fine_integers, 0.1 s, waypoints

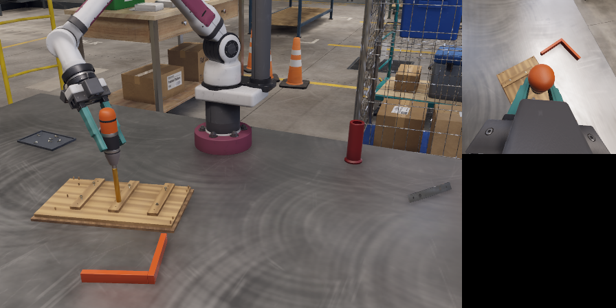R 442 -45 927, 20 58 -79, 94 -34 -1, 35. Camera 1176 582 1318, -82 -39 -41, -42 91 -1
44227,-4532,92693,-21755,-15244,-7413,3462

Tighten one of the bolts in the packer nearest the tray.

45112,-4795,92508,-21646,-14844,-6804,0
